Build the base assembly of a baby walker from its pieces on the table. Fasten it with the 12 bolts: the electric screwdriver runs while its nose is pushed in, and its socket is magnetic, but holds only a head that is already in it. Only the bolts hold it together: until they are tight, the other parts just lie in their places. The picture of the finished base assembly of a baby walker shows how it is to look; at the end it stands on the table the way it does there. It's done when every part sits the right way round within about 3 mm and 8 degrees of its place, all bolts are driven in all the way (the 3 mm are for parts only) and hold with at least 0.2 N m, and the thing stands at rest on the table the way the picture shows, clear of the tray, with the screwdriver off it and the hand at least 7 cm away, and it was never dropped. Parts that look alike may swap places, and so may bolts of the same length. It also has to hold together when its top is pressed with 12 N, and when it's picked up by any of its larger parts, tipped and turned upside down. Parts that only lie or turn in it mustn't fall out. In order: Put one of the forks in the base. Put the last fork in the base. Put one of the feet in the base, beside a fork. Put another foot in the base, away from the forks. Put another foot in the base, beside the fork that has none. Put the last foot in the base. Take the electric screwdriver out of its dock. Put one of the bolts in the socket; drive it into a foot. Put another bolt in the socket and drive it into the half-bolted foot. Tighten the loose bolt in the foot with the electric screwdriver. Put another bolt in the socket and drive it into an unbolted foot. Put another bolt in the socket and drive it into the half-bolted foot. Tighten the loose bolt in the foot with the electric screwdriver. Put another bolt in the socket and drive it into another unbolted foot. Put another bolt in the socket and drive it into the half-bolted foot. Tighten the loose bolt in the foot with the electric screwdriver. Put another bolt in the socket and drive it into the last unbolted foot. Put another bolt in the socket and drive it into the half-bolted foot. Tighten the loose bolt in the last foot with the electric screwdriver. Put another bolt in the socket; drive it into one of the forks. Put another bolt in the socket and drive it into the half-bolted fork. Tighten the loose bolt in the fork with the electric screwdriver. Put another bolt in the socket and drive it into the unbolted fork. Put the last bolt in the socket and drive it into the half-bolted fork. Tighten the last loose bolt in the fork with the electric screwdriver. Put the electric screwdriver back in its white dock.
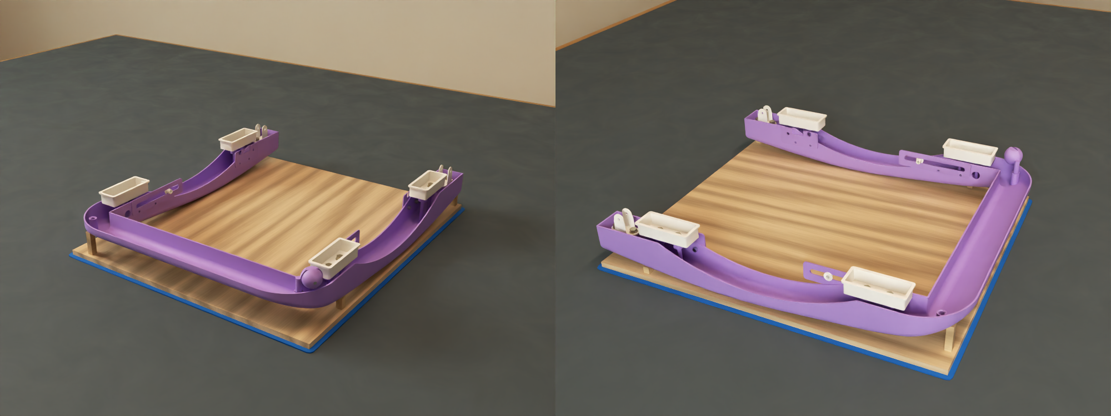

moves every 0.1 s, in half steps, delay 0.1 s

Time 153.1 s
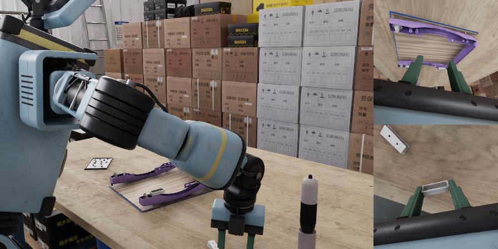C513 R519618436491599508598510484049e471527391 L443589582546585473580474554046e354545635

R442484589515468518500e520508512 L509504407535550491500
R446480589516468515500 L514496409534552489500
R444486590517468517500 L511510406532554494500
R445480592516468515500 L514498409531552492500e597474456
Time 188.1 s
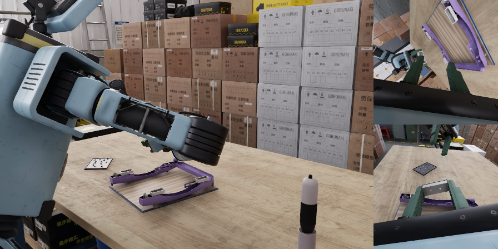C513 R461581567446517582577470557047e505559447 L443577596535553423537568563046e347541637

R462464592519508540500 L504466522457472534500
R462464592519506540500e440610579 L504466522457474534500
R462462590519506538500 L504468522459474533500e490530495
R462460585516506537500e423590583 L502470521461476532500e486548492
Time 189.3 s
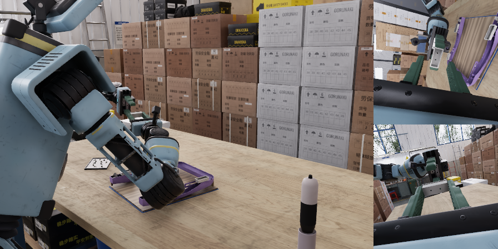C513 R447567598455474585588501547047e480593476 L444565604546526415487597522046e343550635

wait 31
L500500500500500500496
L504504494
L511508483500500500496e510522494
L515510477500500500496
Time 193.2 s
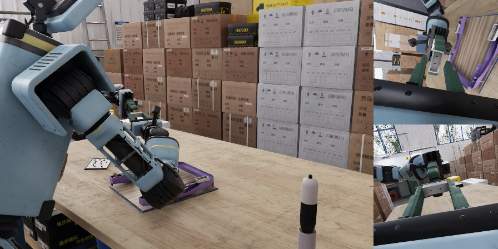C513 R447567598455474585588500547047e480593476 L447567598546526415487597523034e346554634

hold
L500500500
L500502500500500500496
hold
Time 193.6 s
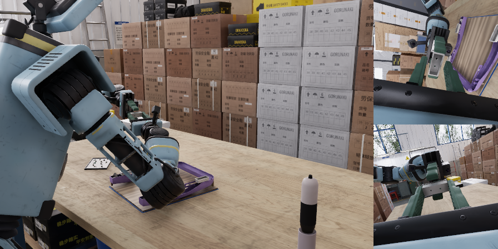C513 R447567598455474585588500547047e480593476 L448567597546526415487597523030e346554634

L500500500500500500496
hold
L500500500500500500496
hold
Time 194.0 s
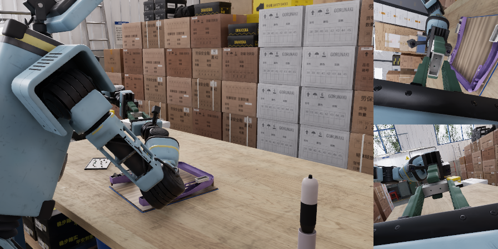C513 R447567598455474585588500547047e480593476 L448568597546526415487597523022e346554634

L500500500500500500496
hold
L500500500500500500496
hold
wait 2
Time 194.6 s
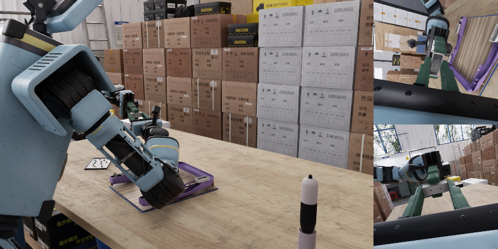C513 R447567598455474585588500547047e480593476 L448568597546526415487597523020e346554634

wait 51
R500500500500500500515
hold
hold
hold
R504502494 L498500507501500502500
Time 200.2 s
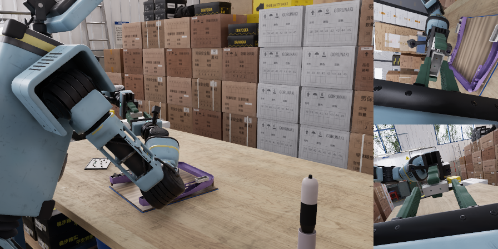C513 R447567598455474585588500547062e480593476 L448568597546526415487597523020e346554634

R515508477 L496504523506500504500
R532512460497500497500 L504514533517500511500
R555512453486500491500e558456444 L531538518534498521500
R576510454476500488500 L556562500547498529500
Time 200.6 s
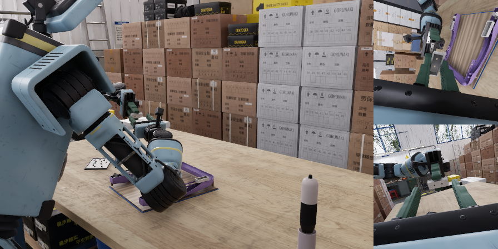C513 R454569592454480587588500547062e485590468 L450572602544540420479591535020e350550635

R588508456471500485500 L567572496555498531500
R587506458468498484500e583388453 L566572498555496531500
R586504461465498481500 L565570503555496531500
R587508460462500480500 L565570503555496531500e610454464
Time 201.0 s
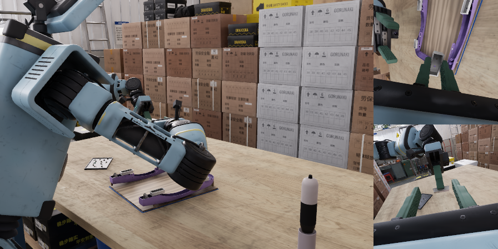C513 R473571583453506588588500547062e503567457 L464588602530577444459564565020e371542632

R587508460459500477500 L566568500556494530500
R580510463455500477500 L565566501556494530500
R566510470450500476500 L560562501554496529500
R548512475449500474500 L554556501548496524500
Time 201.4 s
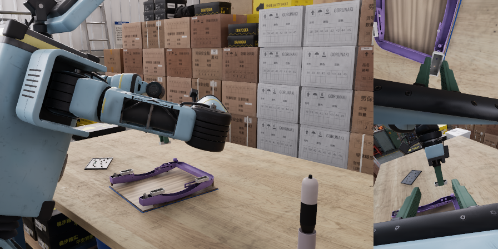C513 R490573575457541580588500547062e510544454 L478602602511597480446523581020e396536618

R533510481451500474500e511416530 L541542501538496520500
R520508486457500478500 L528528500525498514500
R514504492468500482500 L513514499513500506500
R510508494476500488500 L502508499
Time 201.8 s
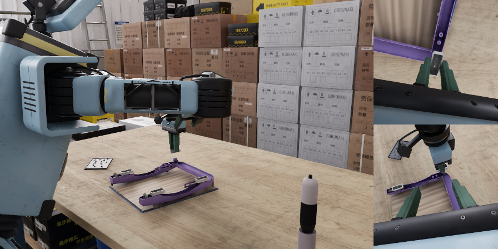C513 R496574572466570563588500547062e512530461 L485609602500600500444500583020e409537604

hold
hold
hold
R500498500500500500500
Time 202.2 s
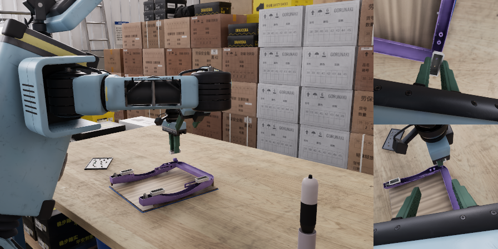C513 R496575572468574559588500547062e512528462 L485608603500600500444500583020e409537604

hold
hold
hold
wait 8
L494502496
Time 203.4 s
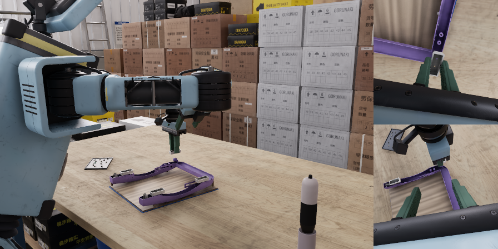C513 R496574572468574559588500547062e512528462 L485609603500600500444500583020e409537604

L477508485
L464514479
L462522478
L469528482e483502522
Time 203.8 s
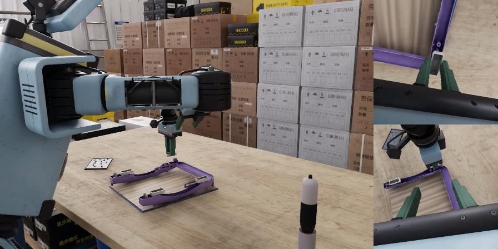C513 R496574572468574559588500547062e512528462 L478611599501600500444500583020e404537610

L484532491
L497528499
L501522502
L500514500
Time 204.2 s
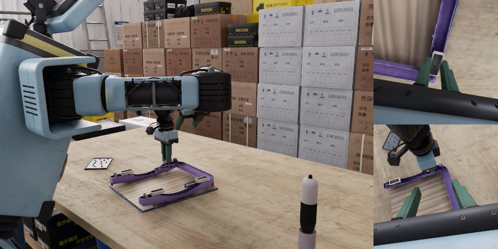C513 R496574572468574559588500547062e512528462 L477617598500600500444500583020e404539610

L500508500
L500504500
hold
hold
hold
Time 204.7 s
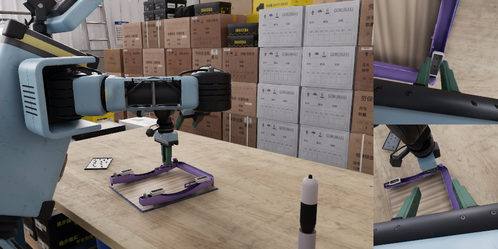C513 R496574572468574559588500547062e512528462 L476618598500600500444500583020e404540610

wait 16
L500502500500500500514
L500502500500500500512
hold
hold
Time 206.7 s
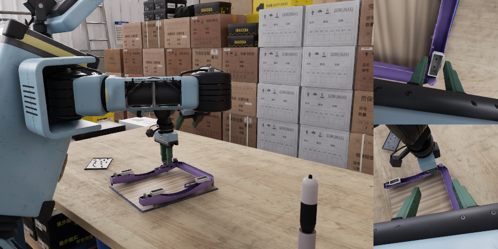C513 R496575572468574559588500547062e512528462 L476619598500600500444500583032e404540610

L500492500
L500478500
L500468500
L500468500
L500476500
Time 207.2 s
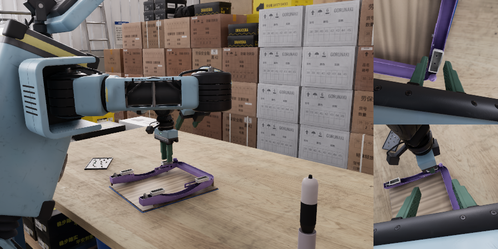C513 R496574572468574559588500547062e512528462 L476614597500600500444500583032e403537611

L501488502
hold
L500500500
hold
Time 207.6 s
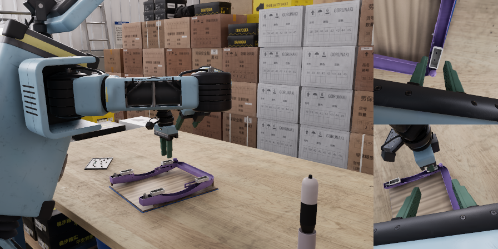C513 R496574572468574559588500547062e512528462 L477611598500600500444500583032e403536612

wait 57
B492503500
B478507500
B464512500
B456515500
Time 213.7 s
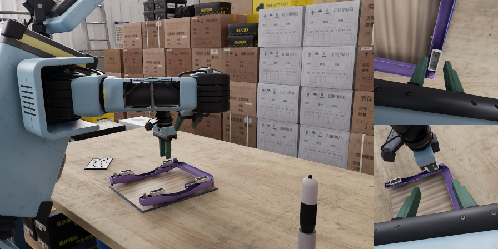C513 R494575570468574559588500547062e508528460 L474612596500600500444500583032e399536610

B456515500
B465511500
B480506500
hold
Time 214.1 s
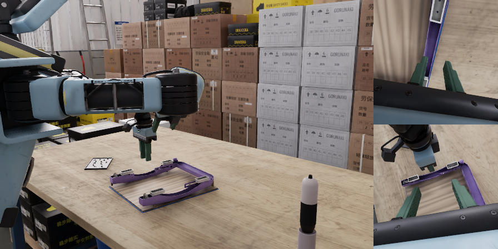C513 R473574561469574560588499547062e490528452 L454611587501600500444500583032e381536601

R508506503
hold
hold
hold
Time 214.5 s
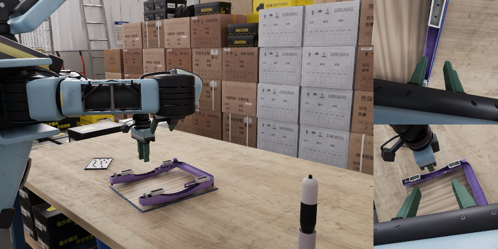C513 R475575562468574559588500547062e490528452 L455612588500600500444500583032e381536601

hold
hold
hold
hold
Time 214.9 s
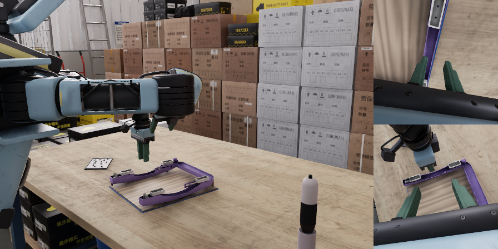C513 R474575561468574559588500547062e490528452 L455611587500600500444500583032e381536601

hold
hold
hold
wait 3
R501500497 L498500501500500500540
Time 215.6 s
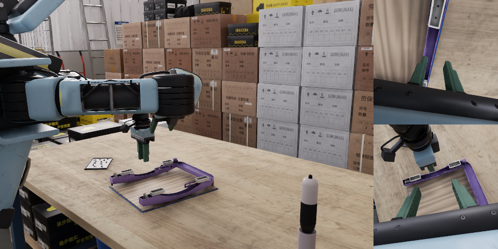C513 R474575561468574559588500547062e490528452 L454611587500600500444500583032e381536601

R514500480496506501500 L483500513500504500540
R530498456493514503500 L465500531500510500540
R547494433488520502500 L445500547500516500540
R556494416484524504500e491484433 L429502555500520500540
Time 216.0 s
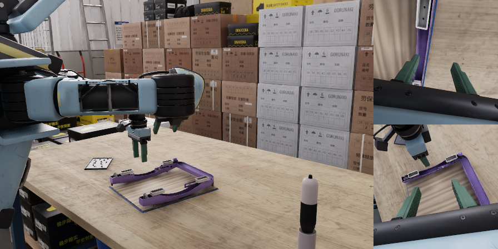C513 R480574553473577558592503539062e490527444 L447611593500600500450500586077e374535608

R562496410485526506500 L420502560500522500532e426486558
R560500411485526506500 L420502560500524500500
R561498414482526505500 L420500560498524501500
R562496416482526505500 L418502559499522503500
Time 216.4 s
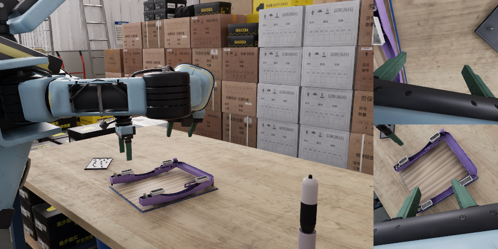C513 R494574534481582553598510519062e487526429 L430612606501600500466501594109e357533619

R564492416482526505500e482490453 L419504563501522502500e421490535
R563494412482526505500 L421506562500522500500
R564496409484528504500 L422504564500522500500
R563496407484528504500 L422504564501522502500e424494519
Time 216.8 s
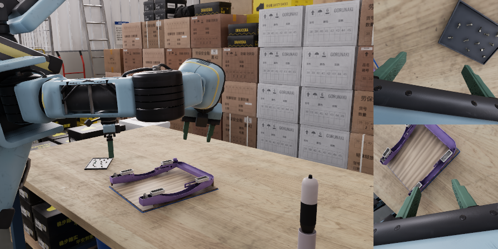C513 R508572515488588546599514498062e483525419 L412613619501600500482500598109e339532626

R563494407484528504500 L424502559501522502500
R561492408486528503500 L428500553500520500500
R562494410488528502500 L441502542498516501500
R562494410487528501500 L458500531500512500500
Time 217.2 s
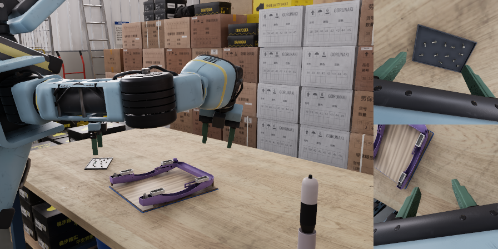C513 R522571495495592539596516475062e479525411 L396613631501600500497500600109e324532628

R564496411487528499500e488494479 L479500517
R565496413489530498500 L492500507
R565494413490530497500
R564494409490530497500
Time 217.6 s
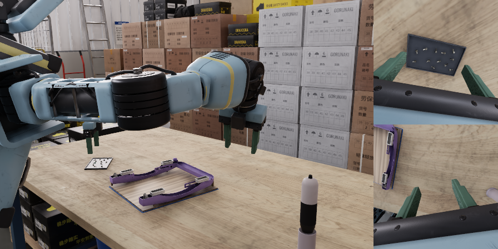C513 R537570476504595531588512454062e477525408 L393613633501600500500500600109e321531628

R564490409490530497500
R564492409490530497500
R564494409490530497500
R562494410490530497500
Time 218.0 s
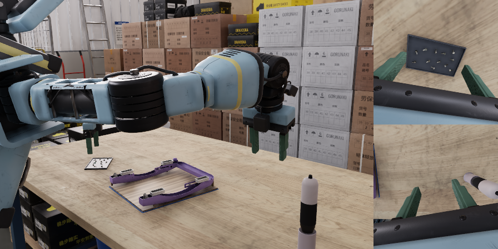C513 R551568456511597523575507434062e477525407 L393613633501600500499500600109e321531628

R561494412490530497500
R556494416490528497500e514486525
R545494433491522499500
R533496453493516498500
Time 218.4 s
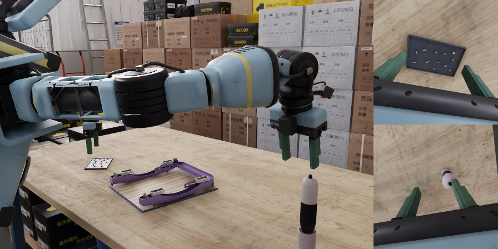C513 R563566438516598515560502420062e479522412 L394612633501600500499500600109e321530627

R520502475495510498500 L497508497499500503500
R508496493
hold
hold
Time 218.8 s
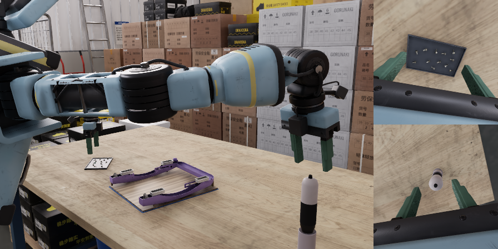C513 R565566435518598512557500417062e480522414 L393613633500600500499500600109e322530627

hold
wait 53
R500504500500500500491
R501526502
R501552504
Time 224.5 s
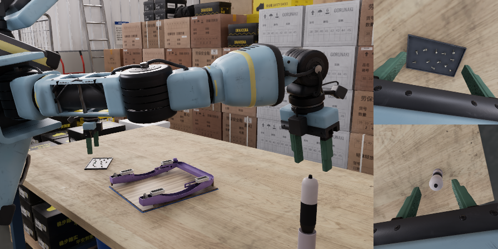C513 R565567435518598512557500418052e480523414 L393613633500600500499500600109e322530627

R503568503
R503572501
R500562500
R499548498
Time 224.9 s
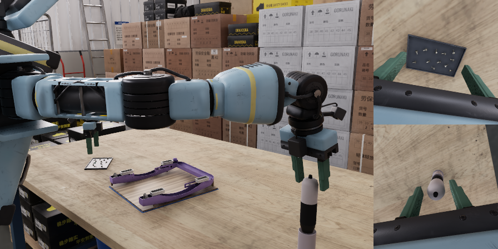C513 R566582436518598512557500418053e480527414 L394613633500600500499500600109e322530627

R499536498
R500528500
R498516501
hold
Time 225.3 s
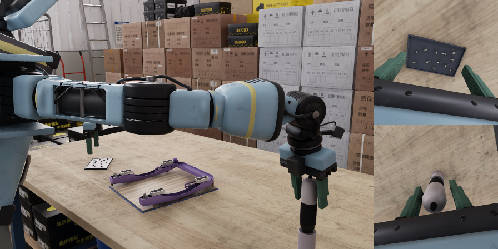C513 R565589435518598512557500418053e480529414 L394613633500600500499500600109e322530627

hold
R500500500500500500460
R500500500500500500460
R500500500500500500460
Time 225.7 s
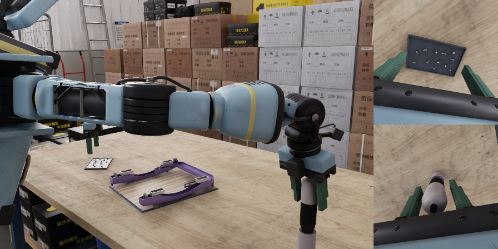C513 R565589435518598512557500418044e480529414 L393613633500600500499500600109e322530627

R500500500500500500463
hold
hold
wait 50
R502494499 L501500502500504500460
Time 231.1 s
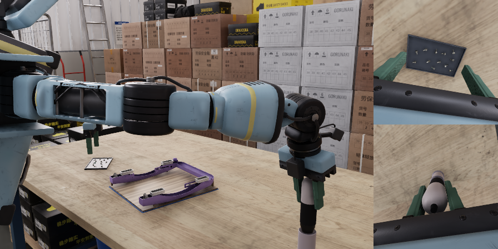C513 R565589436518598512557500418036e480529414 L393613633500600500499500600109e322530627

R500470500 L501502504497518499460
R499442498 L503506507497534499460
R498420501 L502508510495546498460
R498410501 L505508513495556498460
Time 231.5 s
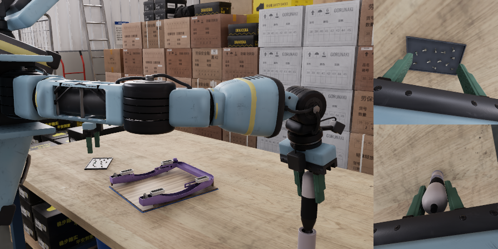C513 R565581435518598512557500418036e480526413 L394614634501600498517502598072e322531627

R501410502 L505510513494560496460
R498418505e504470509 L505510513494560496460e508504499
R482434526500502500500 L503510514494560496472
R464452550500506500500 L505508513496560495500
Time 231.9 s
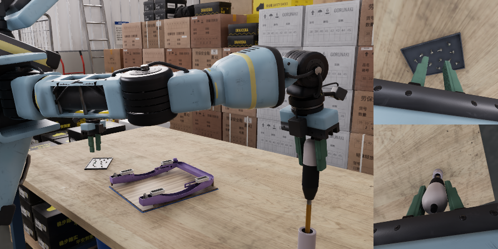C513 R565563436518598512556500417036e480521413 L395616637502600493558505581015e324533627

R445474570500508500500 L503512514496560495500
R438484577502510499500 L506510515495560493500
R435490583503510501500 L504510516493560494500
R435490583501508502500 L503510514495560493500e515506499
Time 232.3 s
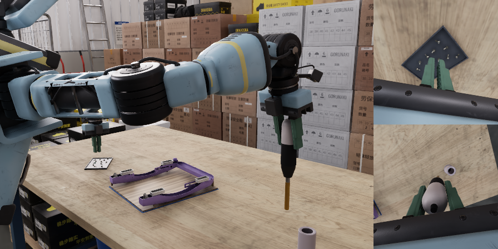C513 R553558451519598511551500414036e477522408 L396618640502599489588504547007e326536627

R436490584501508502500 L505512513495558493500
R436492584500510500500 L504514511495550493500
R437494586500510500500e508490514 L501522508496534495500
R437494586501508502500 L500526504499520498500
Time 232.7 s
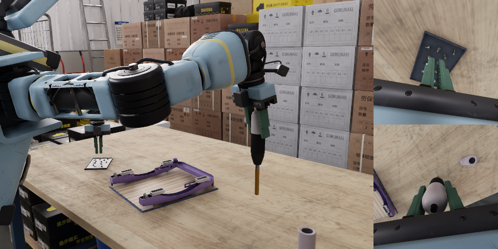C513 R538556469519598509545499411036e478521409 L397621643501599484600500510007e329538626

R437494586503508501500 L501518502
R436500584501510502500 L497510499500502500500
R437492586500510500500e520488542
R435492587500510500500 Le497500503
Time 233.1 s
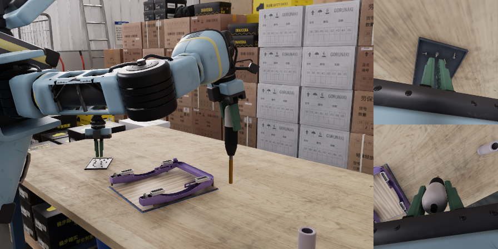C513 R525556487519598508538500408036e481520417 L397624643501599484600500504007e330539625

R435492587500508500500e523484553
R434496585501508502500
R437484586502510499500
R435496583500510500500e519484572
